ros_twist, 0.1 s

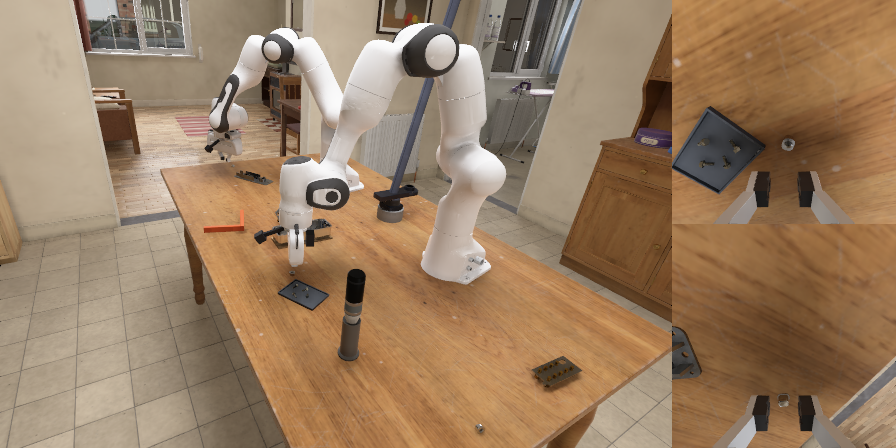R 428 -754 54, 0 0 -100, 48 -88 0, 24. L 498 205 59, 3 3 -100, -38 -93 -4, 22. Camera 879 1028 630, -47 -76 -45, -87 50 6

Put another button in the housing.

right_twist: {linear: {x: 0.000, y: 0.000, z: 0.000}, angular: {x: 0.00, y: 0.00, z: 0.00}}
right_gripper: {position: 0.024}
left_twist: {linear: {x: 0.001, y: 0.001, z: -0.041}, angular: {x: -0.08, y: 0.09, z: -0.85}}
left_gripper: {position: 0.022}
